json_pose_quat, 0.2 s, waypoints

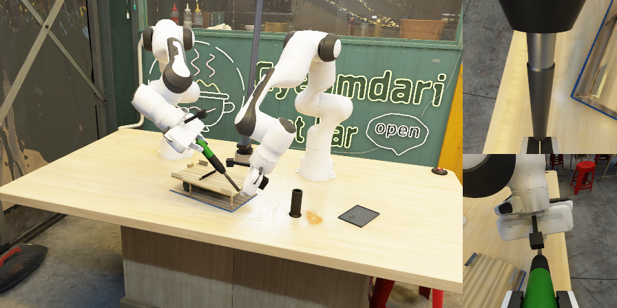R 632 11 282, -10 80 -59, 99 5 -10, 30. L 607 156 128, 8 -47 -88, -98 -17 1, 2. Camera 1814 462 717, -90 -27 -34, -29 96 3
{"right": {"position": [0.632, 0.011, 0.282], "rotation": [0.357, -0.631, -0.631, -0.278], "gripper": 0.030}, "left": {"position": [0.607, 0.156, 0.128], "rotation": [0.159, 0.743, -0.623, 0.185], "gripper": 0.002}}

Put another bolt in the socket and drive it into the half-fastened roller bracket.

{"right": {"rotation": [0.357, -0.631, -0.630, -0.279], "gripper": 0.000}, "left": {"rotation": [0.159, 0.743, -0.623, 0.186], "gripper": 0.000}}
